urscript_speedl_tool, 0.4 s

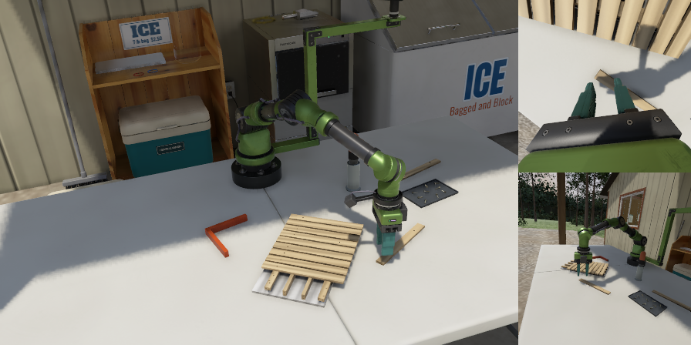R 255 813 1036, -1 100 0, -5 0 100, 35. Camera 1622, -4 49 87, 100 8 0

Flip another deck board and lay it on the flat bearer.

speedl(in_tool([-0.038, 0.038, -0.018, 0.00, 0.00, 1.41]), a=5)
rq_move(160)
